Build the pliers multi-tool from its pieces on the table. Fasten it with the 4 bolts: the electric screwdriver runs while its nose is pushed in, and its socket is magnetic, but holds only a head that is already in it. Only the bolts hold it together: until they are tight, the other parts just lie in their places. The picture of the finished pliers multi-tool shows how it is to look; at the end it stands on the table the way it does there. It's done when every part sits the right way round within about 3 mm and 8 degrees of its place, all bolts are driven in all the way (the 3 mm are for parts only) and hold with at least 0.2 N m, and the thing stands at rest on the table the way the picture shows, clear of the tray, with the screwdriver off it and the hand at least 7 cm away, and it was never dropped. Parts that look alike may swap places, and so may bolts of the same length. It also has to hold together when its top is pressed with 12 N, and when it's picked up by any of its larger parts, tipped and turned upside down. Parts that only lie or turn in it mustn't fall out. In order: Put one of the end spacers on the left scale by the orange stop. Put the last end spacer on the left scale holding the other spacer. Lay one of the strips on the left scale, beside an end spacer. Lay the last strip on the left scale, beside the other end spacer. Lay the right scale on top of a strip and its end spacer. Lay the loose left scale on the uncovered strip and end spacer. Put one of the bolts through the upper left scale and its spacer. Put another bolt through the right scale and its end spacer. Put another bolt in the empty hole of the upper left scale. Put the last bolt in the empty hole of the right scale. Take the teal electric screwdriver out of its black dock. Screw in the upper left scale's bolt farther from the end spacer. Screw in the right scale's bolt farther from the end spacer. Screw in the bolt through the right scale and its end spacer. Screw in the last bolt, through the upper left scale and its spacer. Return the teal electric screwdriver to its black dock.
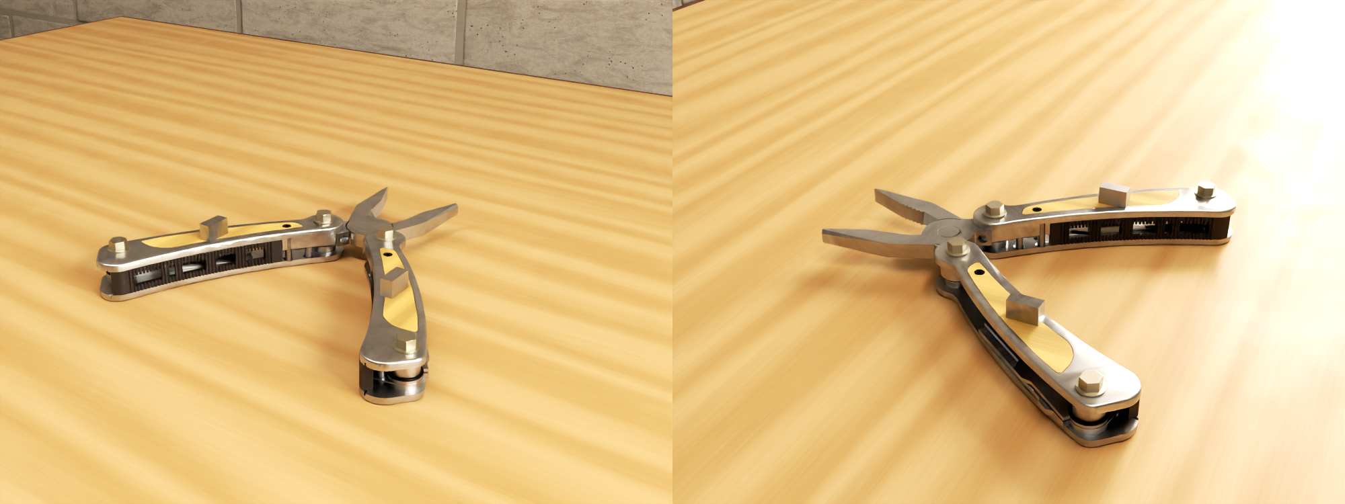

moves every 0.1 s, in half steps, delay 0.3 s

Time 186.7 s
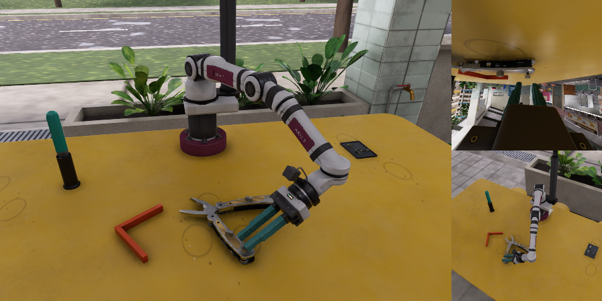C529 R508623374420547463541498409021

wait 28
R502500502500500500516
R509498506502498498500
R522498514504496499500
R537500528507492497500
R551500541511490496500
R567496556515488495500
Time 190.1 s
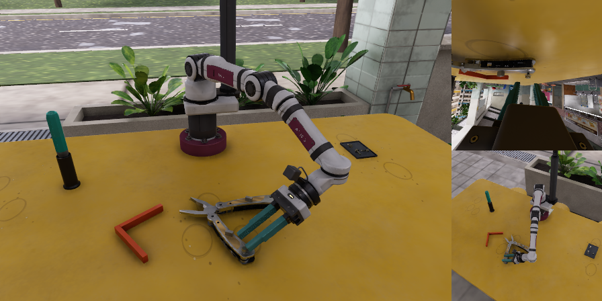C529 R510623375421548463542498409037

R579494564518484493500
R582496569518484493500
R581498573520484494500
R579500575520482492500
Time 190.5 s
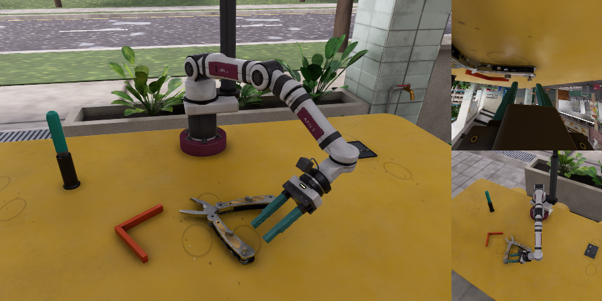C529 R522623385425553460549504413037

R575500576520482492500
R574500580522484492500
R576500582522482492500
R574500582522482492500
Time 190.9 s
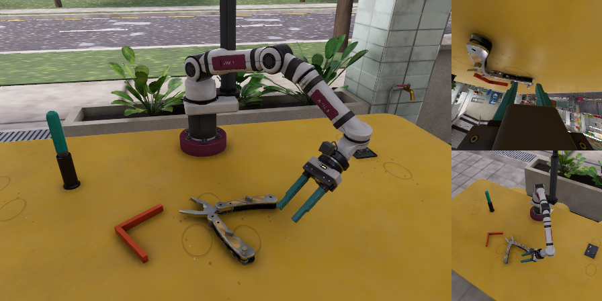C529 R538622400434562458561512422037

R574500582522482492500
R570500581524480492500
R565498582524480490500
R565498584524480490500
